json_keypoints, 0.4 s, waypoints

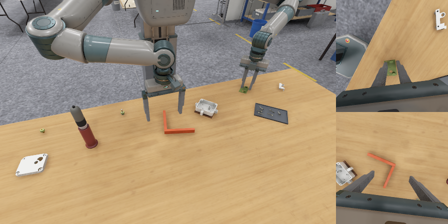R 535 -162 87, 0 0 -100, 0 -100 0, 128. L 400 371 18, 3 2 -100, 77 63 4, 32. Base. Camera 1032 -314 589, -69 23 -69, 32 95 0
{"right": {"points": [535.2, -161.8, 206.8, 535.0, -87.8, 86.8, 535.1, -235.8, 86.8]}, "left": {"points": [395.9, 368.4, 137.7, 419.9, 387.7, 18.8, 379.5, 354.6, 16.7]}, "base": [0.0, 0.0, 0.000]}

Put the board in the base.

{"right": {"points": [535.3, -161.8, 206.8, 534.9, -87.8, 86.8, 535.0, -235.8, 86.8]}, "left": {"points": [396.7, 368.4, 136.9, 408.3, 378.0, 17.4, 392.5, 365.3, 16.6]}, "base": [0.0, 0.1, 0.001]}
